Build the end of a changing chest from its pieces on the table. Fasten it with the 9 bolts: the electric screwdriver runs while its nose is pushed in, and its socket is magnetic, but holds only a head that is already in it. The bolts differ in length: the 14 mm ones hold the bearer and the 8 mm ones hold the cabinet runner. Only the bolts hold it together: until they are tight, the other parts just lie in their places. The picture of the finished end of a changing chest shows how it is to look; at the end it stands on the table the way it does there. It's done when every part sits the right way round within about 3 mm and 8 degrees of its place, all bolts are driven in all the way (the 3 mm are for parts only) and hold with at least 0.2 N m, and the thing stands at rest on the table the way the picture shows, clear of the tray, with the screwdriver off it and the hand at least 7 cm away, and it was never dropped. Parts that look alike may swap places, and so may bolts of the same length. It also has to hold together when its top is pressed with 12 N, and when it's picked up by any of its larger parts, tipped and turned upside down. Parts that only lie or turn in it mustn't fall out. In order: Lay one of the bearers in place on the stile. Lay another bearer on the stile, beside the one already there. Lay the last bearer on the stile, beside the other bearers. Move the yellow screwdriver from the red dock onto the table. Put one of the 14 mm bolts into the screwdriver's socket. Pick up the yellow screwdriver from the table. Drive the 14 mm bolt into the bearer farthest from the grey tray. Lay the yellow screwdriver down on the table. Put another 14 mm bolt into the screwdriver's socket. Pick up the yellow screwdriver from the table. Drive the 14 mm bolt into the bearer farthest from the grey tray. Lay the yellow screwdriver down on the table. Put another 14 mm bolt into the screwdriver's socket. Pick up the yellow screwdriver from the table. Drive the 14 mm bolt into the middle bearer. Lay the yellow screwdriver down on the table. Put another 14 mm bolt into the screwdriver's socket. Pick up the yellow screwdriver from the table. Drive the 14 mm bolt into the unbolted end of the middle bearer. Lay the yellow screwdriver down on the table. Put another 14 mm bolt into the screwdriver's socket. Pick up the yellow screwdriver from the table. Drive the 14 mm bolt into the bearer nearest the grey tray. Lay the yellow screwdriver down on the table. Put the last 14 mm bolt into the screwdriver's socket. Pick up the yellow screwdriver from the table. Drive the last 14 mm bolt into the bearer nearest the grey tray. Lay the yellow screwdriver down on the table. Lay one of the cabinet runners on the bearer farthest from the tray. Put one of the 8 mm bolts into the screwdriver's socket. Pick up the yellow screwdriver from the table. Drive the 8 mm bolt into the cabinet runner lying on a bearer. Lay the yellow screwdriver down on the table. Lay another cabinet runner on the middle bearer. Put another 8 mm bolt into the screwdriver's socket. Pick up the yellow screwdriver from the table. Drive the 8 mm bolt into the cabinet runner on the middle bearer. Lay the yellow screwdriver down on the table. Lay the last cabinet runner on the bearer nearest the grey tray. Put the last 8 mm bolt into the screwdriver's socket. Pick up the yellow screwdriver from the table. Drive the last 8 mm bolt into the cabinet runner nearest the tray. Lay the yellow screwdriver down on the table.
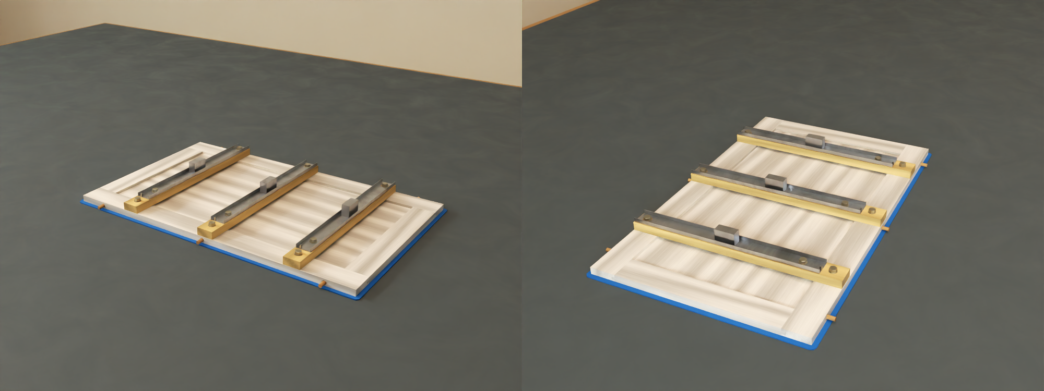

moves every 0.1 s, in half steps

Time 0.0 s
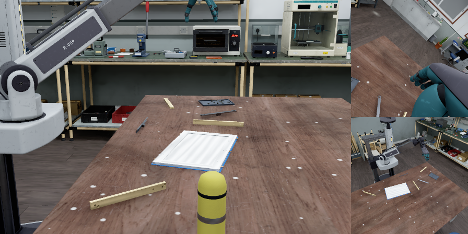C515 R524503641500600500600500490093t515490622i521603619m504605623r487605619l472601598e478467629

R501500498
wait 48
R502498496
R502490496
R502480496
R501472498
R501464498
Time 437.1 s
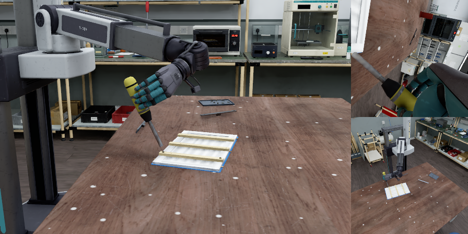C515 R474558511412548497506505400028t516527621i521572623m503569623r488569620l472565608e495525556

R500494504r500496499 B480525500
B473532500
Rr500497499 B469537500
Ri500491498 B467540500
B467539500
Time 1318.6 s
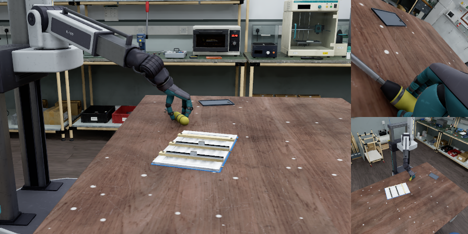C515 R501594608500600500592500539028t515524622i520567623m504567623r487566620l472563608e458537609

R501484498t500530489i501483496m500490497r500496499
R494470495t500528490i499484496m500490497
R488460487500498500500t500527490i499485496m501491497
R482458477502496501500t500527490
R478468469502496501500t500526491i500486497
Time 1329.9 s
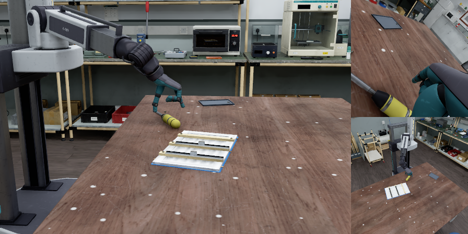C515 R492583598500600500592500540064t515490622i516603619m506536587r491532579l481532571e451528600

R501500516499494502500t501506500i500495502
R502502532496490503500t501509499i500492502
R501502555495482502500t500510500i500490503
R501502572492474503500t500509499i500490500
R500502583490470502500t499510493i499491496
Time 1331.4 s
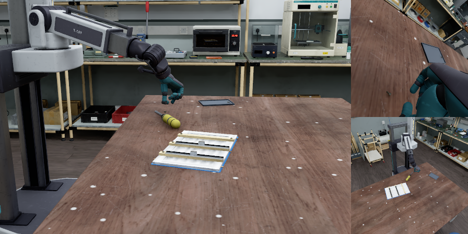C515 R492590638501599484562512578004t517533604i518566605m506536586r491532578l481532571e457531633

Rt500496500i500498499l501500500
Rt500497499i501495498m500499498r500499497l501500498
Rt501501498i501493497m501498496r500499496l502499496
Ri502492497m501498496r500499496
Rt501505498m500498496r500499496l502499496
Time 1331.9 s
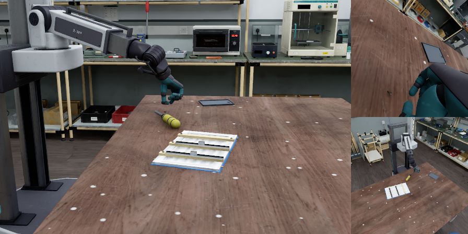C515 R492591638501599484562512578000t518533603i519558602m507534583r491531576l483532567e457531633

Rt499501501i499504502m500501503r500500502l500501502
Rt499500502m499503505l500501502
Rm500501503l499501504
Rm500501502
hold
R499502502m500501501l500500502
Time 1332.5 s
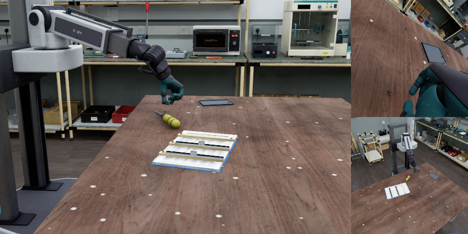C515 R492591638501599484562512578000t517534604i518561604m506536586r491531578l482532569e457531633

R493508505
R487516512500502500500
R481522515500504500500
R481524515
R484526514
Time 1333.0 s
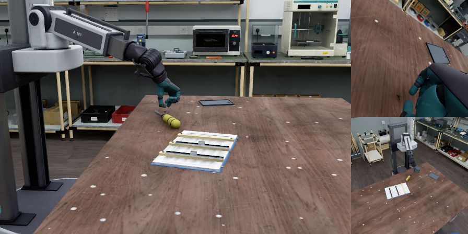C515 R489595640501599484563512577000t517534604i518562604m506536587r491531578l482532570e453535636

R491524509
R497520505
R499516502
R500510500500502500500
hold
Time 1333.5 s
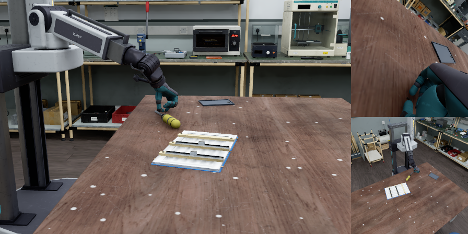C515 R487600642501599484564512576000t517534604i518561604m506536587r491531578l482532570e451539638

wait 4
Ri500501501
hold
R501504498
hold
Rt500502500i499500501
Rt501502499i500499500
Rt501504498i501497499m500499497r500499497l501500498
Rt501506497i501495498m500498496r500499496l502499496
Ri501495498m500498496r500499496
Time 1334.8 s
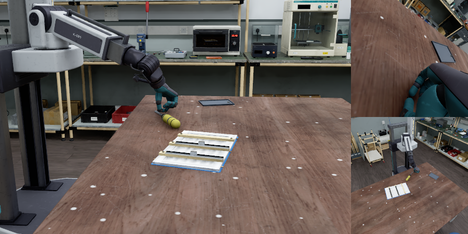C515 R487600642501599484564512576000t518539602i519558602m506535584r491530576l483531567e451539638

Rt500505498i500496498m500498496r500499496l502499496
Rt500502500i500498500m500498496r500499496l502499496
Rt500503500i500498500m500499496r500499496l501499496
R502502501t500503499i500497499m500499496r500499496l501499496
R503504499t500504499i501496499m500499496r500499496
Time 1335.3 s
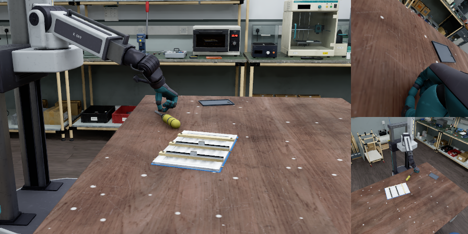C515 R487601642501599484564512576000t518543602i520555602m507533579r492529572l484530562e451539638

R503504499i501496498m500499496r500499496l500500498
R501504498t500504498m500499496r500499496l500501498
Rt500505498m500499496r500499496
Rm500500496r500500496l500501499
Rl500501499
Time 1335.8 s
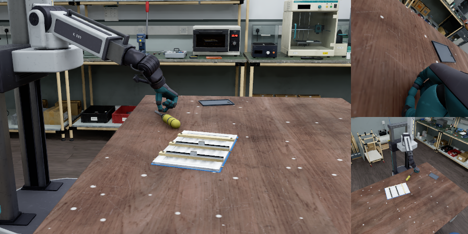C515 R487601642501599484564512576000t518543602i520554602m507532572r492528566l483531558e451539638

Rm500501498r500500497l500501499
Rm500501498r500500497
hold
Rm500500499r500501498
hold
Rr500501498
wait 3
Ri500497499
R500498500t500503498
R500490500
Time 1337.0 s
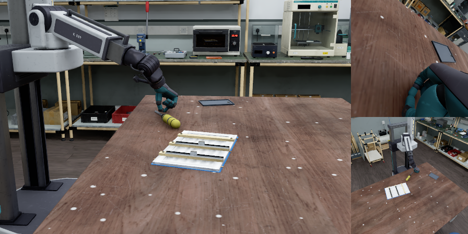C515 R487601642501599484564512576000t518543603i520555602m507533570r492529564l483531556e451539638

R503484499
R503482499i501498499
R501482498m500500501
R500484500i500498499r500500499l501500501
R500490500t501502498l501500502
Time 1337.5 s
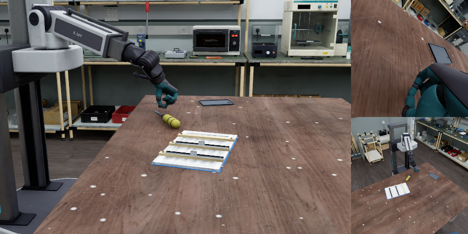C515 R487596642501599484564512576000t518543603i520555602m507533570r492529564l483531556e451535638

Rm500500501
Rr499501500
Rt500503498m500500501
Rm500500501
Rr500500499
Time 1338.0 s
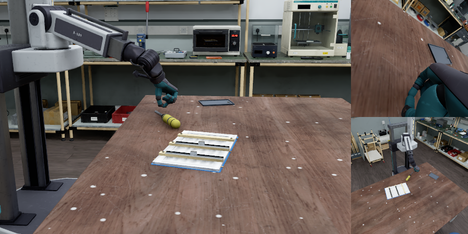C515 R487595642501599484564512576000t518543603i520554602m507532571r492529565l483531557e451535638

Rl501500502
Rm500500501
R501498498
R503492499
R503486499
R501476498501502503500
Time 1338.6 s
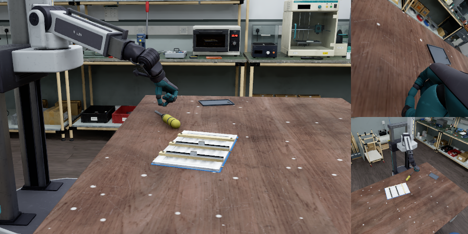C515 R487594642501599484564512576000t518543603i520554602m507532572r492529566l483531558e451533638

R499472493500504504500
R497478485499510511500i500499500
R496488478499516515500
R494496472499520520500
R493500470500522522500
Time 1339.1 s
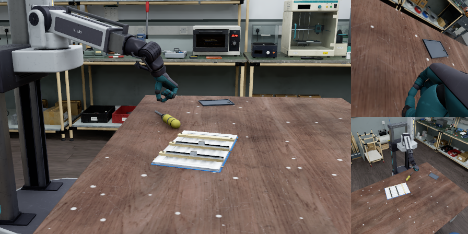C515 R485589638491598484569518570000t518543603i520555603m507532572r492529566l483531558e453529635

R491500469500524522500
R492500467500524522500
R492502467502524523500i501498499
R492502467503522521500
R492500467503522521500
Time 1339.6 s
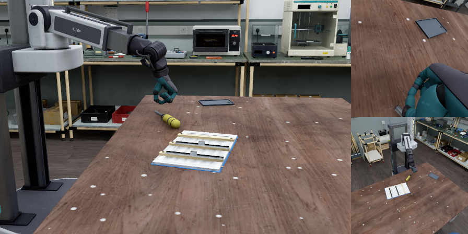C515 R482589629466594491578534553000t518544602i520555603m507532572r492529566l483531558e458528628

R491500469504522522500i500498498
R494504472505522521500
R495506475503518515500t501502499
R497508483502510510500
R499508493502504505500
